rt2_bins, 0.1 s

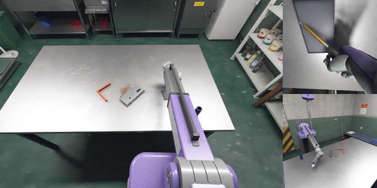R 709 -157 39, -39 -87 -30, 30 19 -93, 0, tips 36 65 102, 19 32 73, 6 29 74, -8 26 69, -20 27 69. Base. Head 1 55. Camera 29 172 894, 57 1 -82, 2 -100 0

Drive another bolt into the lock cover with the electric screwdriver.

0 128 128 128 128 127 128 255 128 128 128 128 128 128 128 128 128 128 128 128 128 128 128 128 128 128 128 128
